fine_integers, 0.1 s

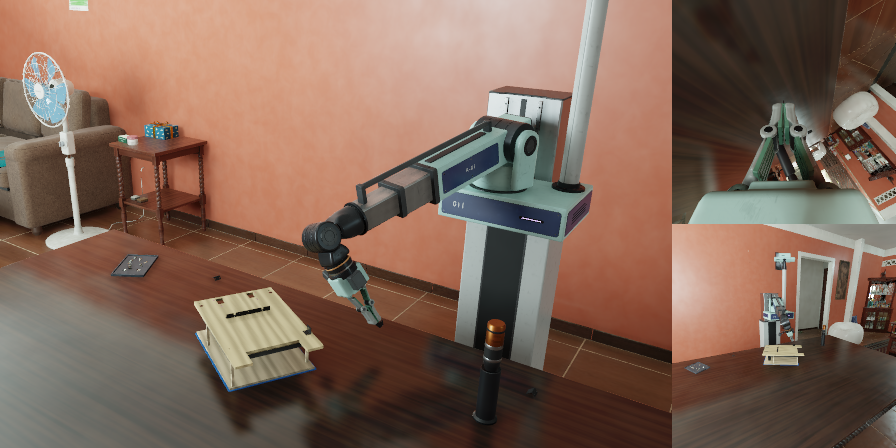R 584 -79 80, -25 48 -84, -88 25 40, 0. Base. Camera 1734 568 792, -78 -52 -35, -56 83 3
58437,-7867,7999,-16670,24281,8620,0,0,0,0

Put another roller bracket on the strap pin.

58842,-11909,9000,-11058,27393,9013,1,0,0,0
